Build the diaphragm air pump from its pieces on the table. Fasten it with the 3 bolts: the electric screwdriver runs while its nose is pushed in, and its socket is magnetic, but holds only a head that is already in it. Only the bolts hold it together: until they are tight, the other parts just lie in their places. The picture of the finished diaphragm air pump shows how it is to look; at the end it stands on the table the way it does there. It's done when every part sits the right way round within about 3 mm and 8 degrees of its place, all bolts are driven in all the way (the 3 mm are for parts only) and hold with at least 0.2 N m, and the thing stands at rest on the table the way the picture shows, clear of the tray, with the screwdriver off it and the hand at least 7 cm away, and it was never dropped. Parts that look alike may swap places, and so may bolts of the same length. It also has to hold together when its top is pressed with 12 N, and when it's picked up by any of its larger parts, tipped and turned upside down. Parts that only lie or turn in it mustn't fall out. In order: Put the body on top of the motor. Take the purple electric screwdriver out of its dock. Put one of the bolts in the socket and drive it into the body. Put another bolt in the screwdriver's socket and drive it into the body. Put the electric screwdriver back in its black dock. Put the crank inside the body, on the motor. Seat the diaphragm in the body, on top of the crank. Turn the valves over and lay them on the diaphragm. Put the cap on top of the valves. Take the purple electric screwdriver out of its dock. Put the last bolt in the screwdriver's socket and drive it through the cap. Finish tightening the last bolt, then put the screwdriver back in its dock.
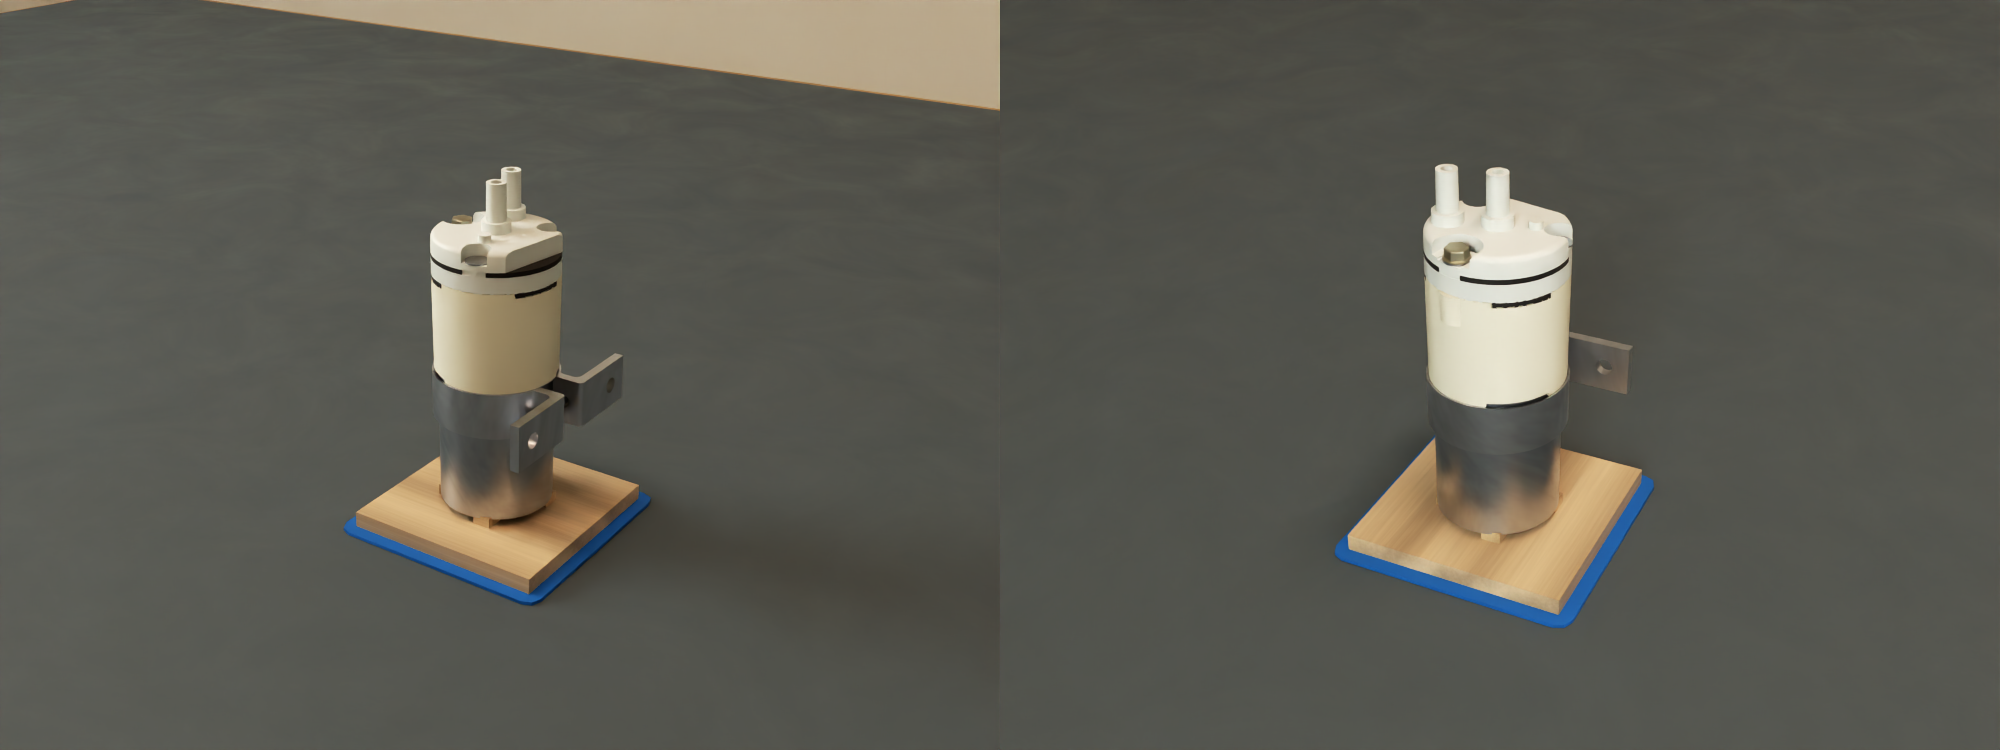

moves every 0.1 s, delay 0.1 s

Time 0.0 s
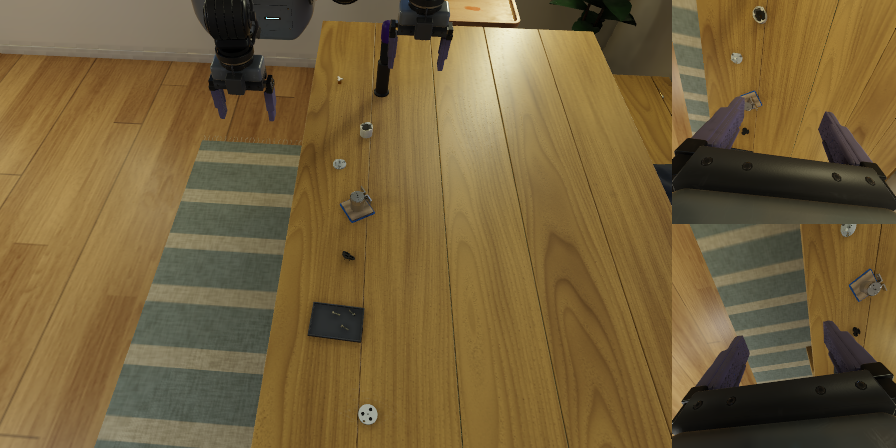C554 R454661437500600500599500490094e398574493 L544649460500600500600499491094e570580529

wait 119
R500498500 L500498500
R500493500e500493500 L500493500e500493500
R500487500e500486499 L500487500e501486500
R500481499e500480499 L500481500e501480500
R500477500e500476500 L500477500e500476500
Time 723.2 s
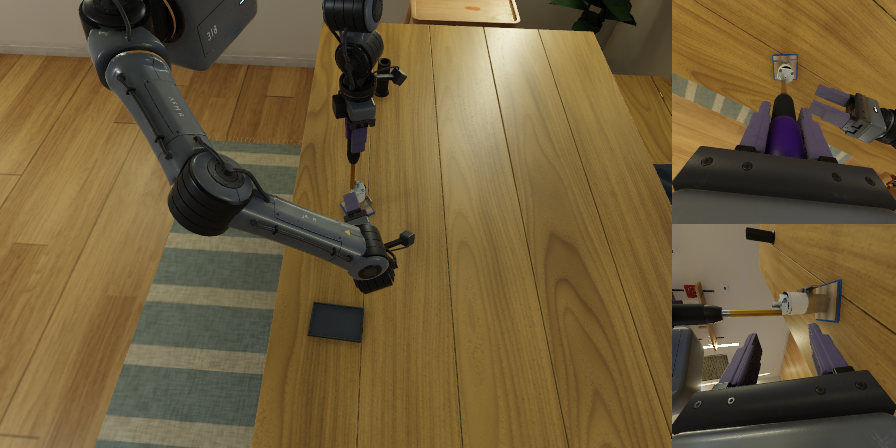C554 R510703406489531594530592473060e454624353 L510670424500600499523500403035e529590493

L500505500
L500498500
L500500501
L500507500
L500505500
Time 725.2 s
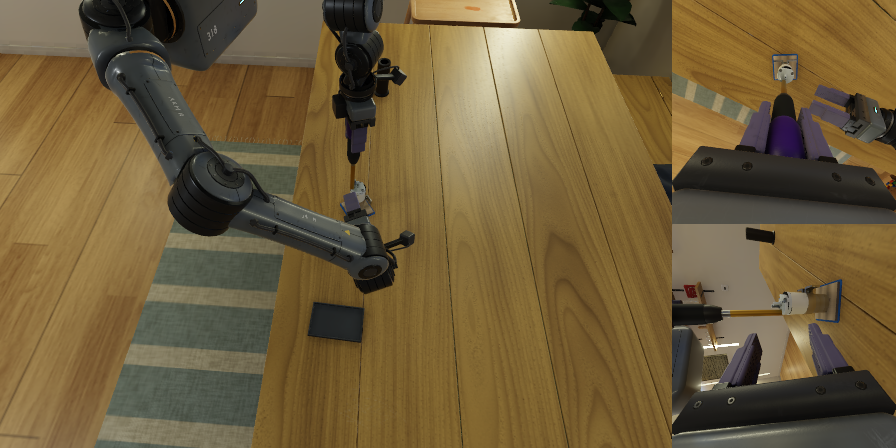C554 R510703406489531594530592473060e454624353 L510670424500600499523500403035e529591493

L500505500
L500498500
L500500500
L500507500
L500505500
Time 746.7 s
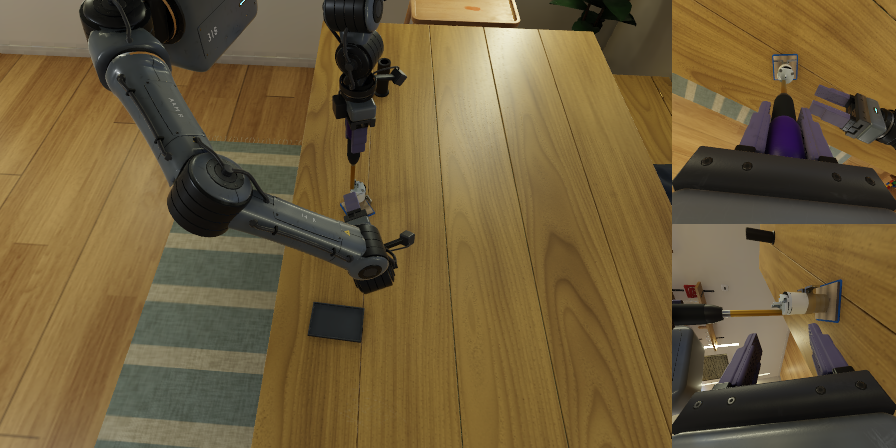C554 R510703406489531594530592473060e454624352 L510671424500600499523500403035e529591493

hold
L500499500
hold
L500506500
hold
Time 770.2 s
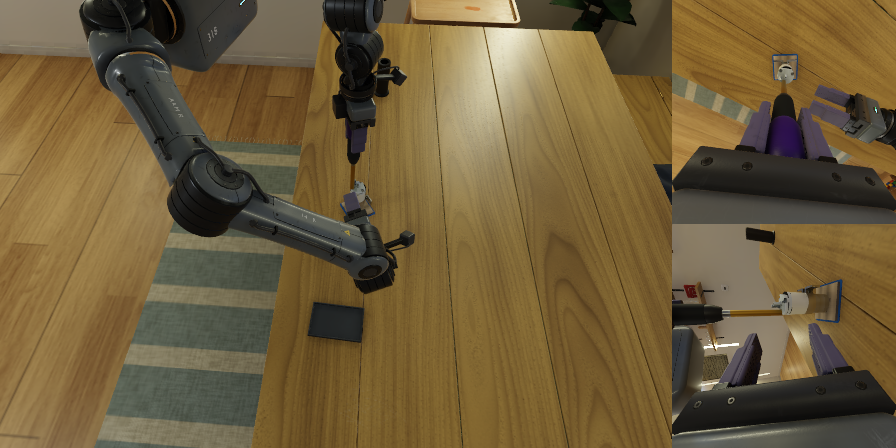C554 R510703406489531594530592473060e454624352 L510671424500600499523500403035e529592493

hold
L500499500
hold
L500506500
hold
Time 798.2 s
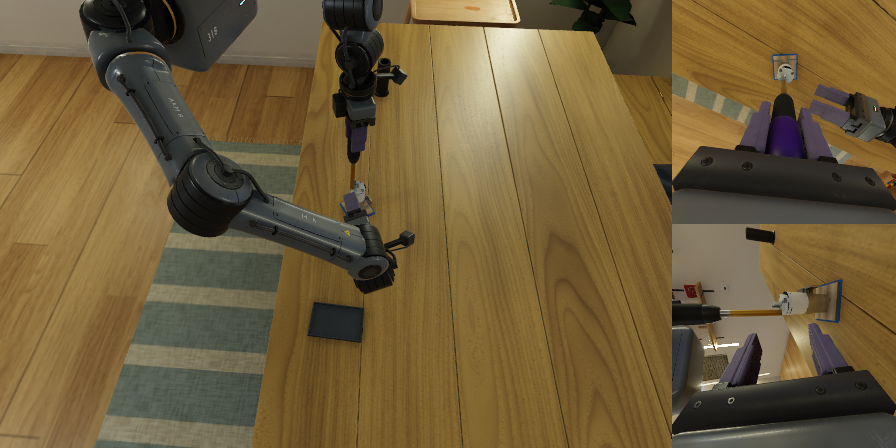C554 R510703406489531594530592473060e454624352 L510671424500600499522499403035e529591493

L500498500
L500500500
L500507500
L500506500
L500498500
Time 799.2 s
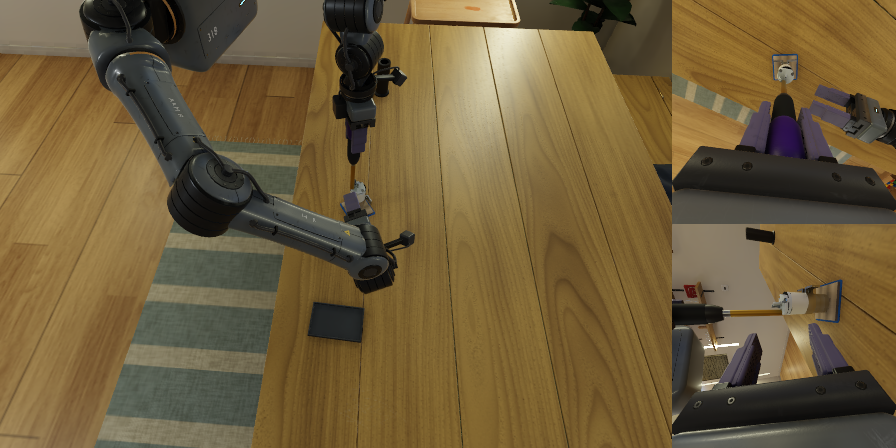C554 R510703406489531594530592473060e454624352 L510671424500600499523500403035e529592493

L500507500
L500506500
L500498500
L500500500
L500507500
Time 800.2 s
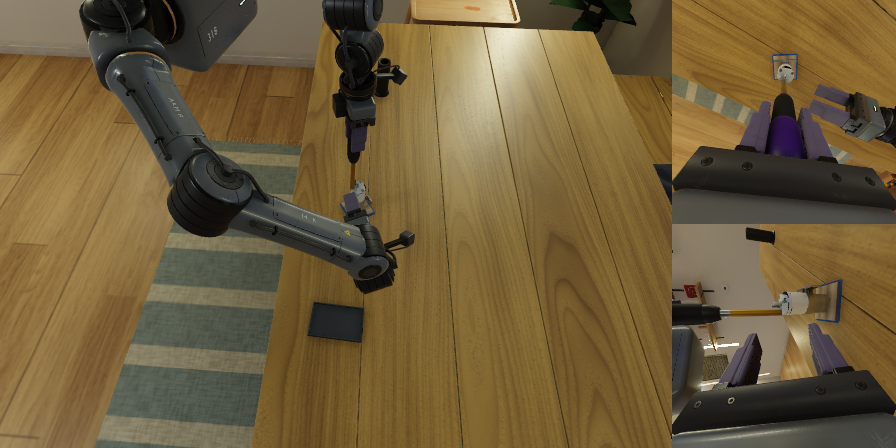C554 R510703406489531594530592473060e454624352 L510671424500600499522499403035e529591493

L500498500
L500500500
L500507500
L500506500
L500498500
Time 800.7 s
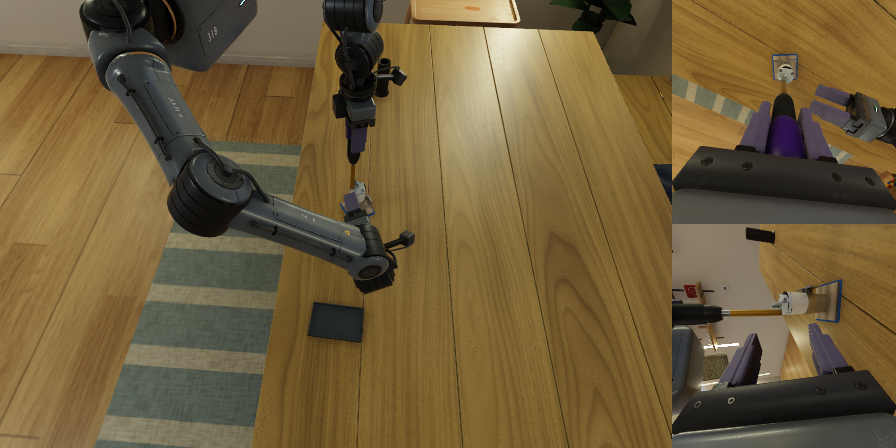C554 R510703406489531594530592473060e454624352 L510671424500600499522499403035e529592493

L500500500
L500507500
L500506500
L500498500
L500500500
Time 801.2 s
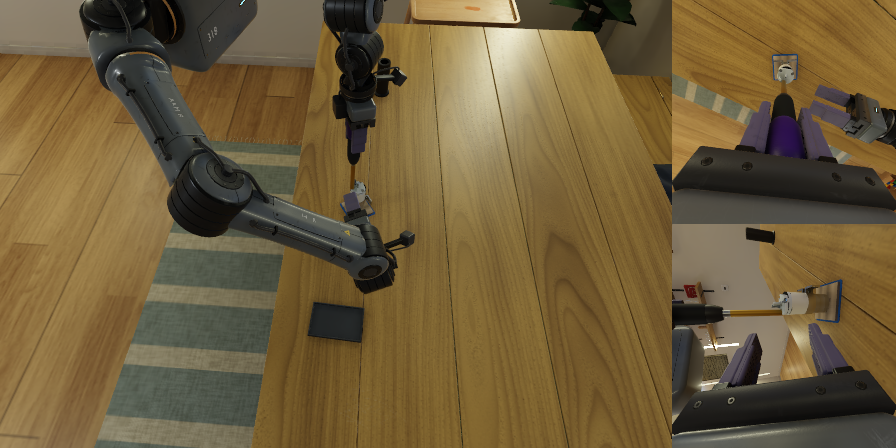C554 R510703406489531594530592473060e454624352 L510671424500600499523500403035e529592493

L500507500
L500506500
L500498500
L500499500
L500507500
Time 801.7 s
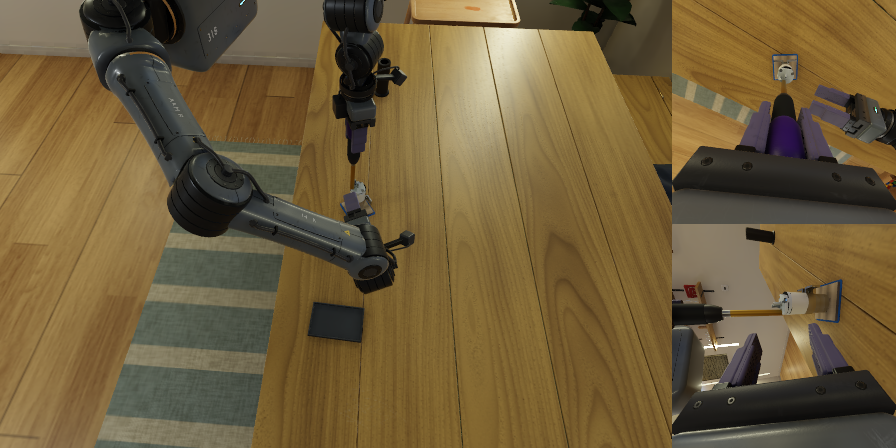C554 R510703406489531594530592473060e454624352 L510671424500600499523500403035e529592493

L500506500
L500498500
L500496500
hold
hold
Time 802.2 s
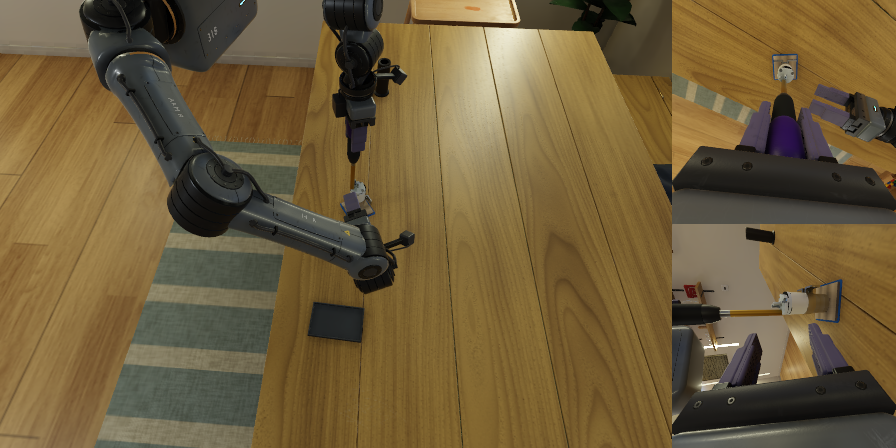C554 R510703406489531595530592473060e454624352 L510670424500600499522499403035e529591494

hold
Le500495501
L500502500
L500507500
hold
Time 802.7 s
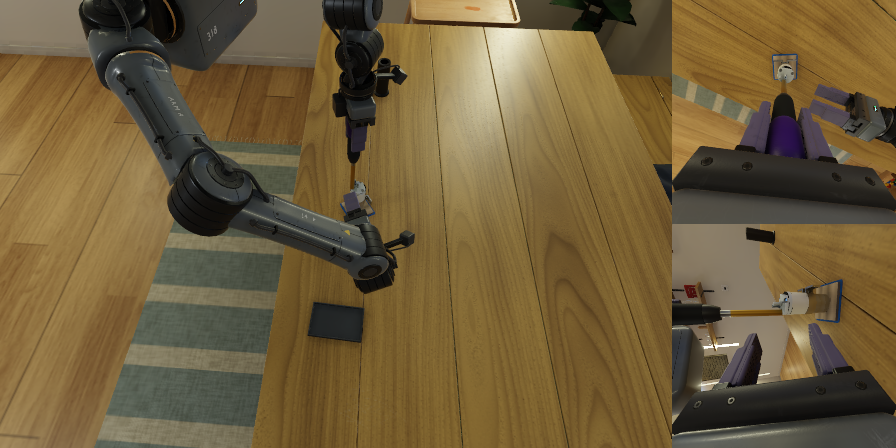C554 R510702406489531595530592473060e454624352 L510670424500600499522499402035e529590494

L500499500
hold
L500506500
hold
L500499500
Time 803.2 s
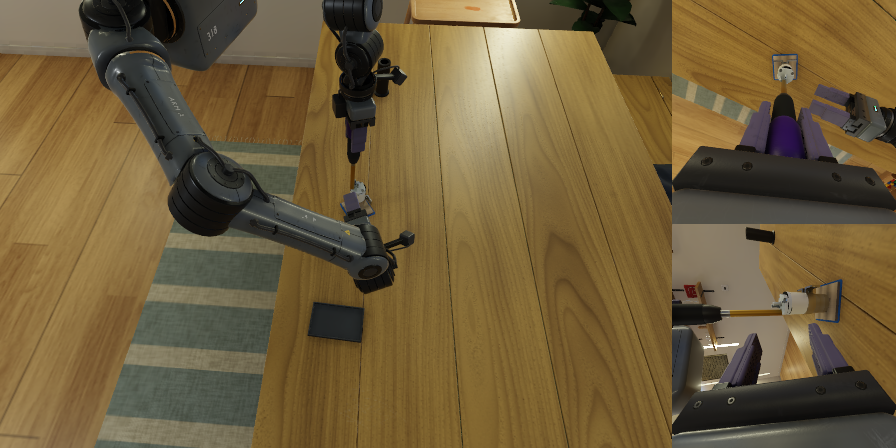C554 R510703406489531595530592473060e454624353 L510671424500600499522499403035e529591493

hold
L500506501
hold
L500499500
hold
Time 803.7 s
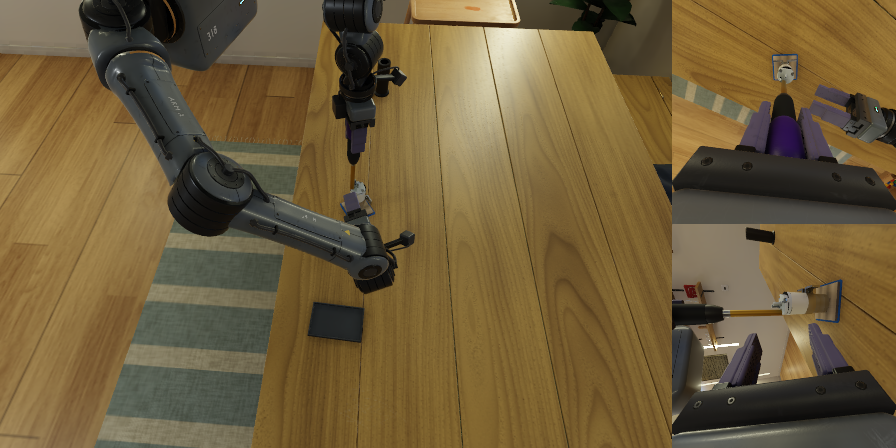C554 R510703406489531594530592473060e454624352 L510671425500600499523499403035e529591494

L500506500
hold
L500499500
hold
L500506500
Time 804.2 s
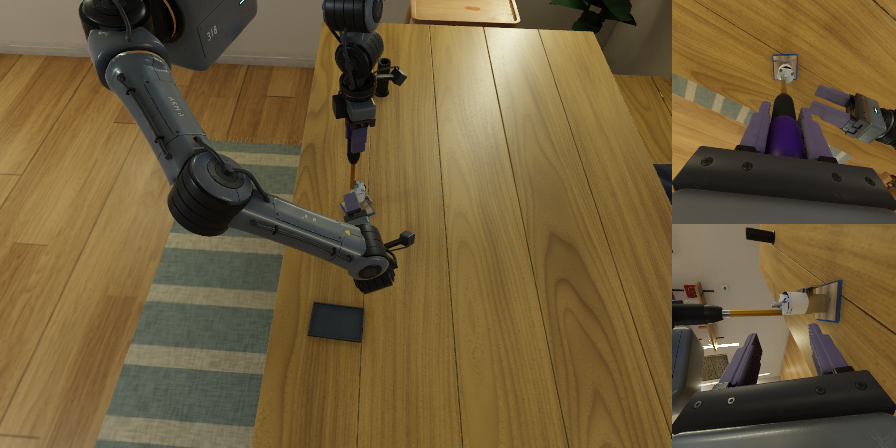C554 R510703406489531594530592473060e454624352 L510671424500600499523500403035e529591493

hold
L500499500
hold
L500506501
hold
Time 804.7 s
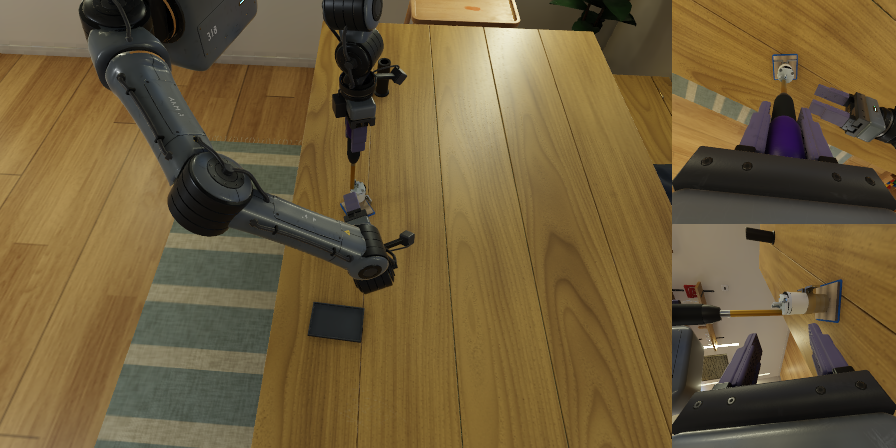C554 R510703406489531594530592473060e454624352 L510670424500600499522499403035e529590493

L500499500
hold
L500506500
hold
L500499500
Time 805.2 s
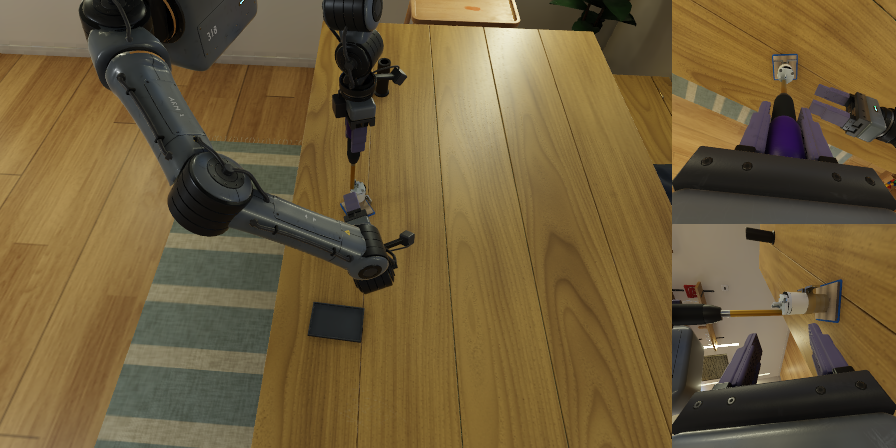C554 R510703406489531594530592473060e454624352 L510671424500600499522499403035e529591493

hold
L500506500
hold
L500499500
hold
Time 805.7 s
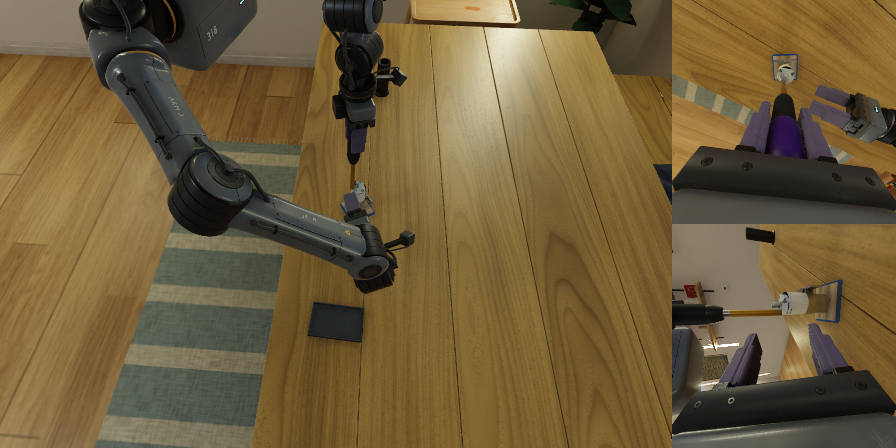C554 R510703406489531594530592473060e454624352 L510671424500600499523500403035e529591493

L500506501
hold
L500499500
hold
L500506500
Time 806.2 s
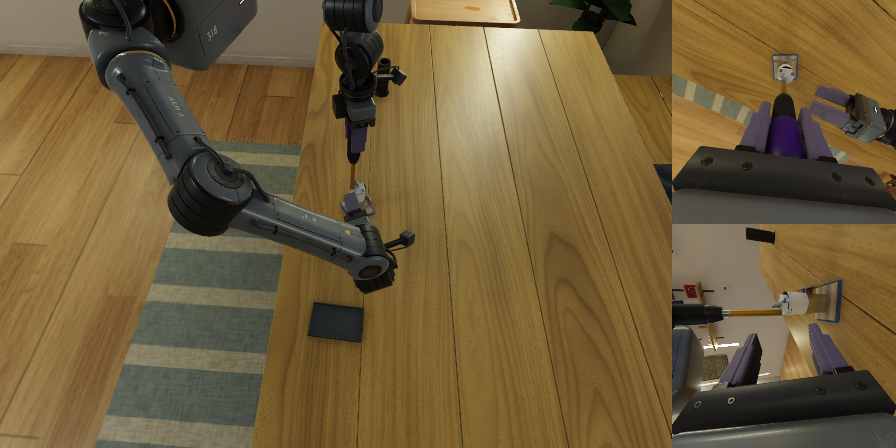C554 R510703406489531594530592473060e454624352 L510671424500600499523499403035e529591494

hold
L500499500
hold
L500506500
hold
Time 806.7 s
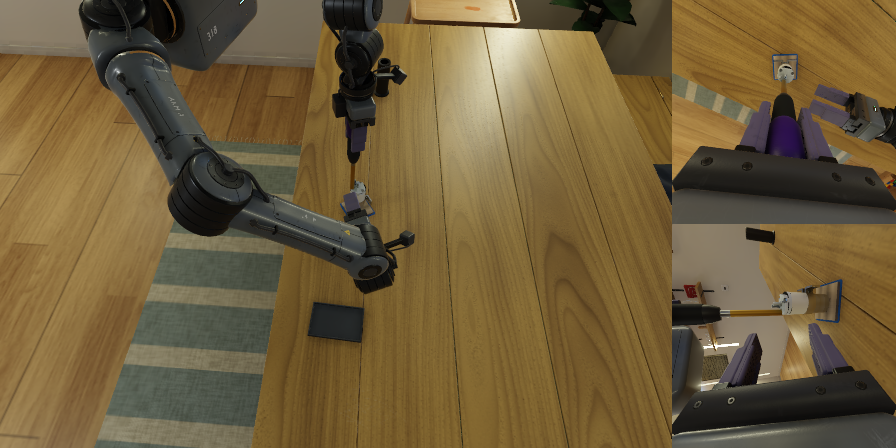C554 R510703406489531594530592473060e454624352 L510670424500600499522499403035e529591493

L500499500
hold
L500506500
hold
L500499500
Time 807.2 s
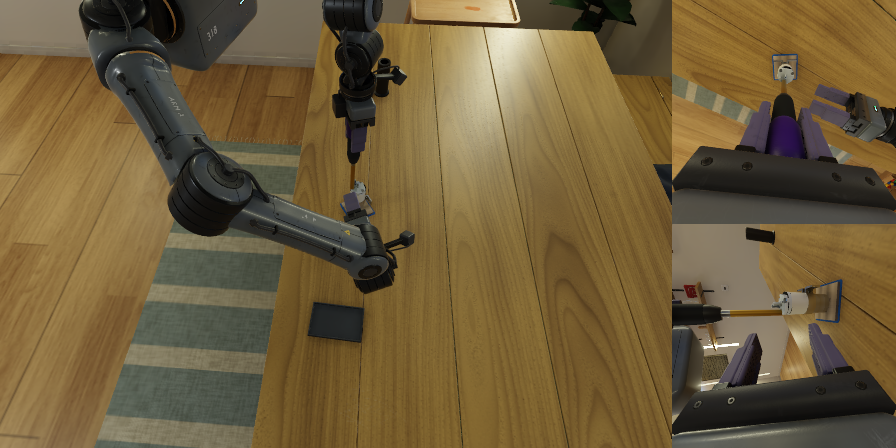C554 R510703406489531594530592473060e454624352 L510671424500600499522499403035e529591493

hold
L500506501
hold
L500499500
L500499500
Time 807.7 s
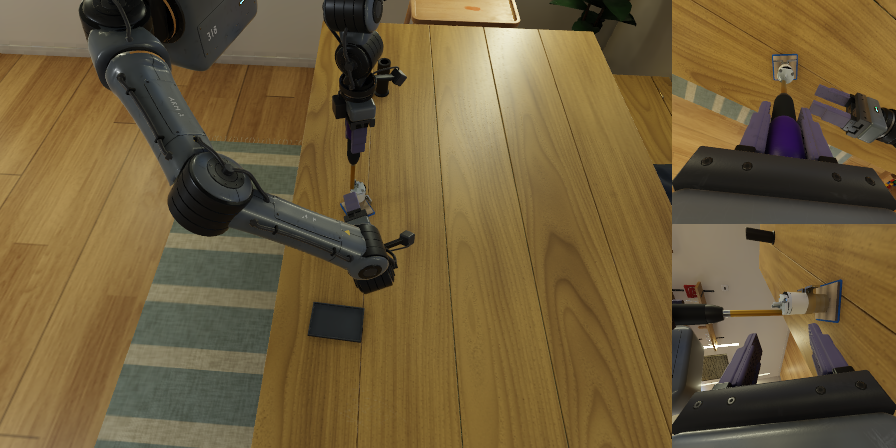C554 R510703406489531594530592473060e454624352 L510671425500600499523499403035e529591494

L500506500
hold
L500499500
hold
L500506500
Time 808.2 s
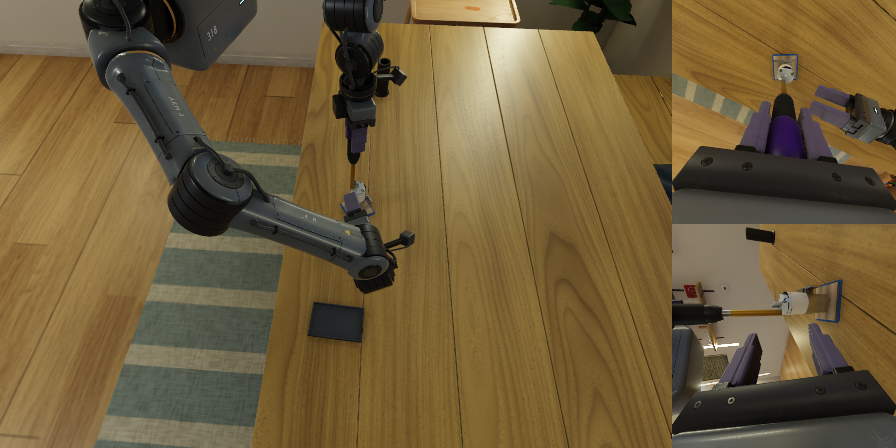C554 R510703406489531594530592473060e454624352 L510671424500600499523499403035e529591493

hold
L500499500
hold
L500506500
hold
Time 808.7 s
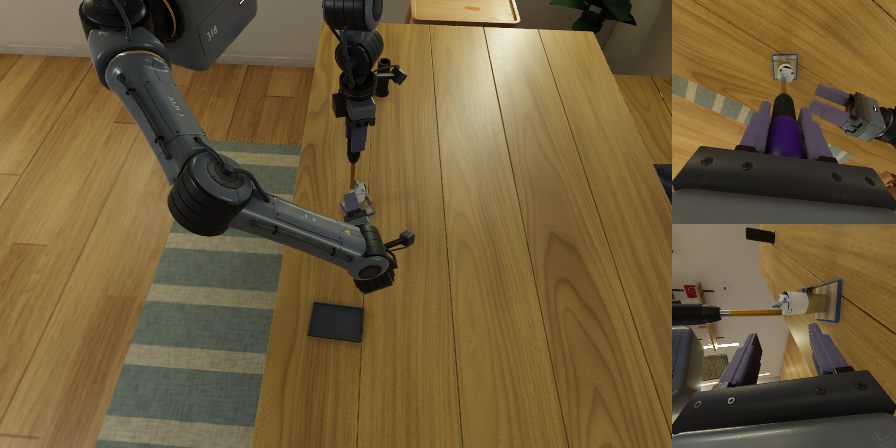C554 R510703406489531594530592473060e454624352 L510670424500600499522499403035e529591494

L500499500
hold
L500506500
hold
L500499500
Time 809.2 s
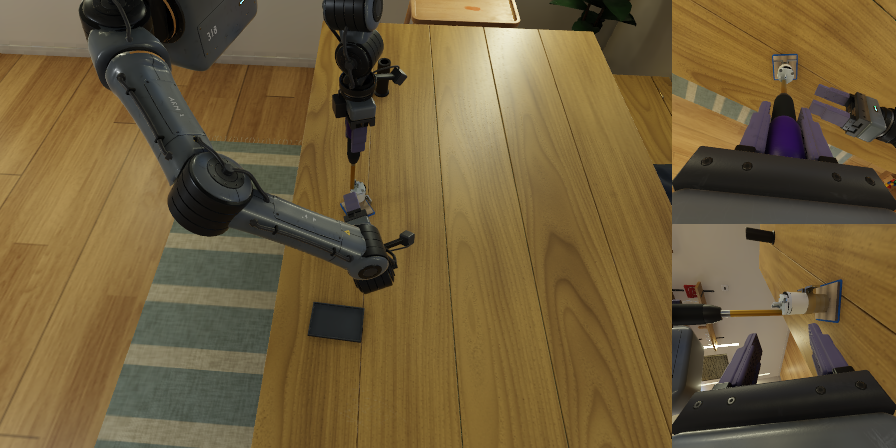C554 R510703406489531594530592473060e454624352 L510671424500600499522499403035e529591493

hold
L500506500
hold
L500499500
hold
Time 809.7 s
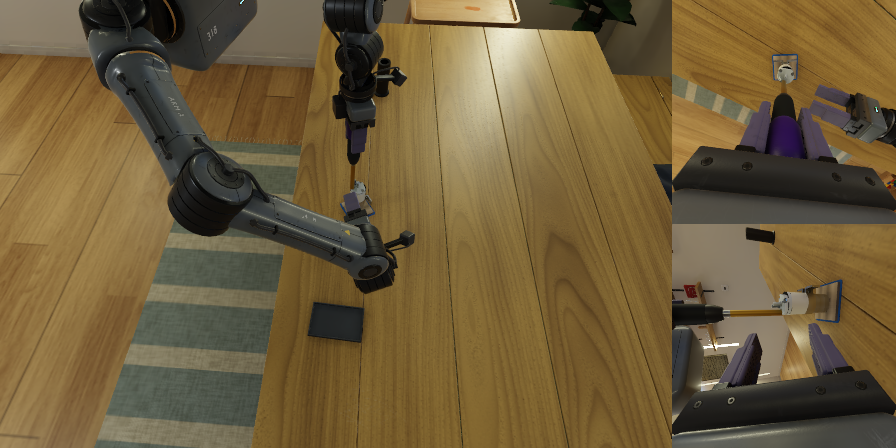C554 R510703406489531594530592473060e454624352 L510671424500600499523500403035e529591493

L500506500
hold
L500499500
hold
L500506500
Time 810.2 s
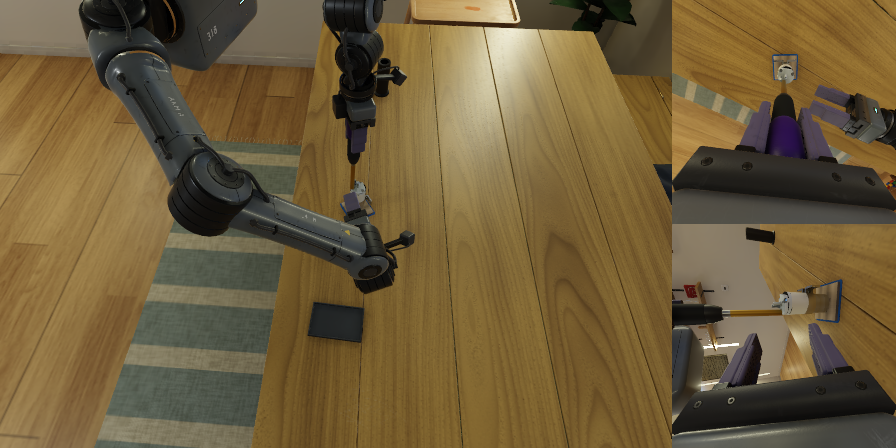C554 R510703406489531594530592473060e454624352 L510671424500600499523500403035e529591493

hold
L500499500
L500496500
hold
hold
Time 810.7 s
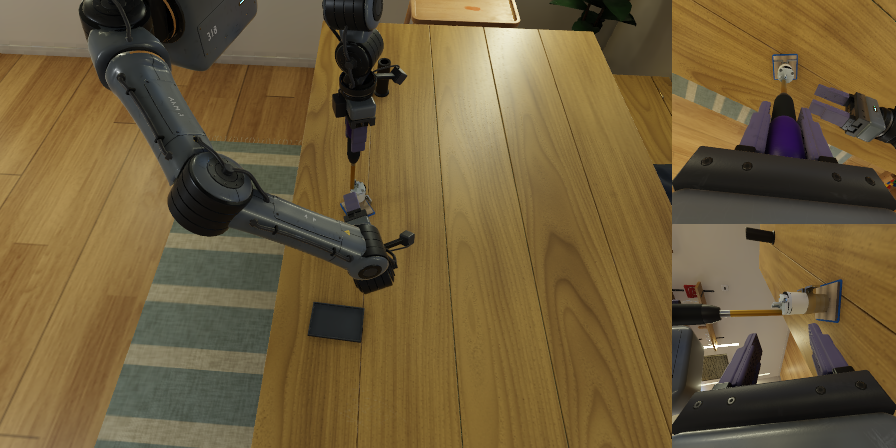C554 R510703406489531594530592473060e454624352 L510670424500600499522499403035e529591494

hold
hold
L500502500
L500507500
hold
